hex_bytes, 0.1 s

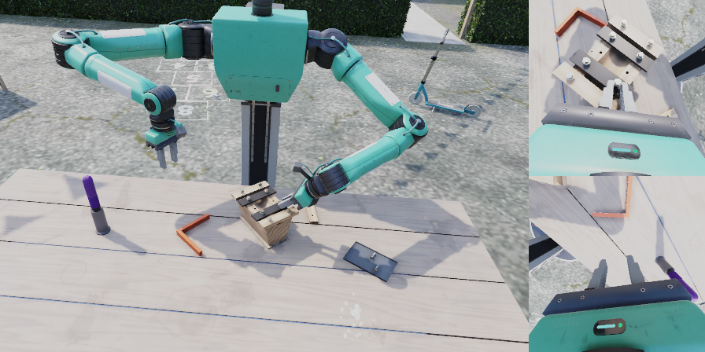R -277 649 951, 0 100 0, -56 0 -83, 37. L 94 765 903, -63 72 29, 43 0 90, 14. Base. Camera 1659, 2 59 81, 100 -4 0

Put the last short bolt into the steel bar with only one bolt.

800800800800800800A997F180A80F800800800FFF800800800
